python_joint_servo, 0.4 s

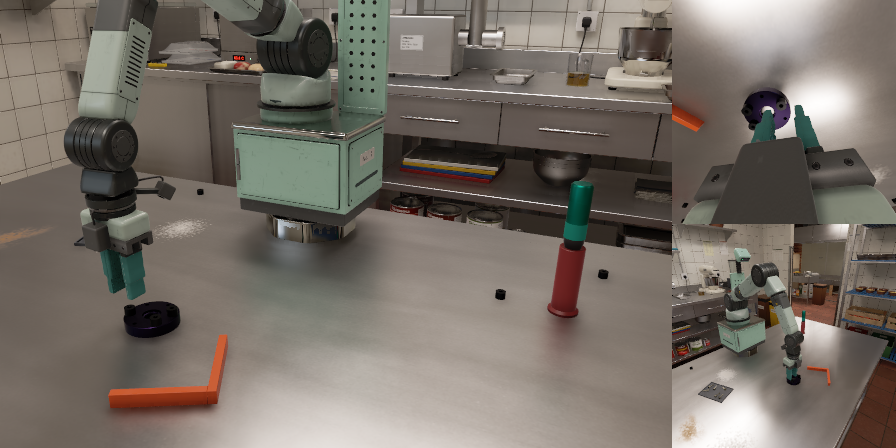R joints 8 55 5 100 -9 28 9, 485 -65 63, -3 1 -100, -11 -99 0, 30. Camera 1083 568 480, -84 -40 -36, -42 91 0
arm.servo_j([0.140, 0.953, 0.090, 1.742, -0.155, 0.482, 0.158])
arm.gripper.move(0.030)

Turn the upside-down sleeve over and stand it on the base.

arm.servo_j([0.291, 0.918, 0.129, 1.739, -0.191, 0.728, 0.041])
